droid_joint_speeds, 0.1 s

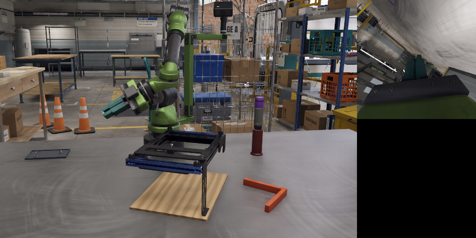R joints -7 13 -60 129 -83 68 54, 70 -362 216, -61 -63 -47, 69 -13 -71, 6. Camera 859 -1052 431, -58 78 -22, 80 60 0

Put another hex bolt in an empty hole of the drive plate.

[-0.06, 0.40, 0.20, -0.26, 0.17, 0.26, -0.73, 1.00]
